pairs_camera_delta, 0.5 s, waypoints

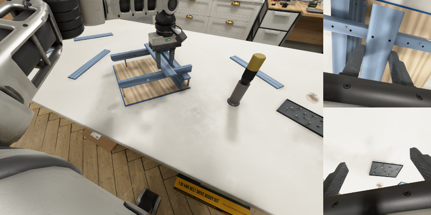R 422 78 234, 10 46 88, -91 -32 27, 110. L 13 -179 566, 0 66 75, -93 28 -24, 43. Base. Head 25 49. Camera 407, 0 -66 -76

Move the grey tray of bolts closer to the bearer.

R: position x=-1 y=+1 z=+0 | L: position x=+0 y=-5 z=-6 rotation rx=-0.1 ry=+0.2 rz=+0.6 grip=+15
